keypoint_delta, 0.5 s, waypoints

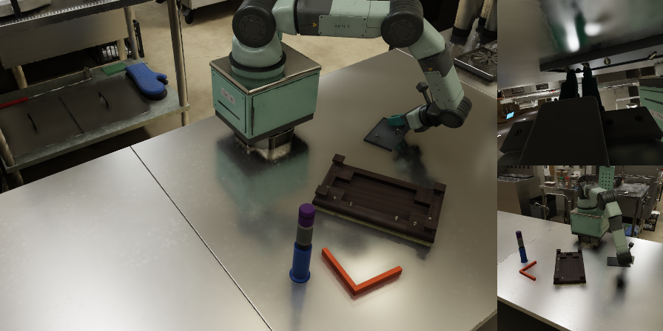R 468 860 1227, -50 59 64, -78 0 -62, 11. Camera 882, 0 65 76, 100 0 0

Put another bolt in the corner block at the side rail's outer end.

R500496500491500493509500507
